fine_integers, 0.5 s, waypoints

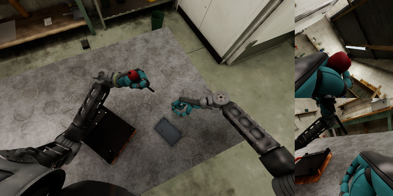R 413 -48 101, -71 33 -62, 36 93 8, 0, tips 18 41 105, 19 54 107, 7 45 63, -10 43 56. L 375 99 341, -53 -83 18, -81 43 -39, 0, tips 35 -65 103, 20 -39 67, 6 -38 67, -9 -35 61. Base. Camera 211 22 737, 33 14 -93, 40 -92 0
41329,-4771,10145,-3713,-22262,-2913,0,1758,4096,10538,1913,5367,10722,659,4477,6294,-1033,4297,5578,37537,9887,34085,4362,-14298,11631,0,3527,-6458,10263,2047,-3861,6739,569,-3756,6688,-948,-3466,6104,0,0,0

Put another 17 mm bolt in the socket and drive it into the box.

43012,-4957,10366,-6759,-19637,-5230,0,1797,4683,10148,1998,4956,10460,656,4500,6326,-1034,4300,5570,33998,174,31502,3533,-14668,12328,0,3468,-6570,10206,2147,-4660,5639,593,-4456,5787,-1039,-4249,5467,22,26,-9
